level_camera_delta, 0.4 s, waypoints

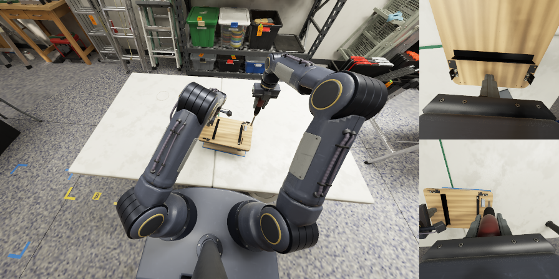R 252 519 520, 0 100 1, 99 0 -10, 34. L -7 680 528, -20 98 6, -27 0 -96, 0. Base. Camera 798, 0 85 52, 100 0 0

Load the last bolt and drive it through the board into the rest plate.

R500499500500500500466 B500500500
